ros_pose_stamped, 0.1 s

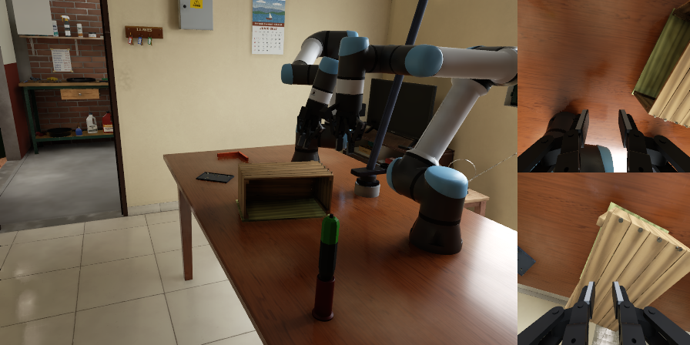R 312 8 249, 24 -11 -96, -20 97 -16, 23. L 329 280 300, -1 0 -100, 15 -99 0, 39. Camera 963 1176 561, -36 -88 -31, -93 37 2
right_pose: {position: {x: 0.3123, y: 0.0075, z: 0.2489}, orientation: {x: -0.111, y: 0.985, z: -0.070, w: 0.116}}
right_gripper: {position: 0.0231}
left_pose: {position: {x: 0.3290, y: 0.2801, z: 0.3004}, orientation: {x: 0.997, y: 0.073, z: -0.004, w: 0.001}}
left_gripper: {position: 0.0386}

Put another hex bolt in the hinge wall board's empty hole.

right_pose: {position: {x: 0.3373, y: -0.0368, z: 0.2507}, orientation: {x: -0.177, y: 0.980, z: -0.063, w: 0.067}}
right_gripper: {position: 0.0258}
left_pose: {position: {x: 0.3291, y: 0.2801, z: 0.3005}, orientation: {x: 0.997, y: 0.073, z: -0.004, w: 0.000}}
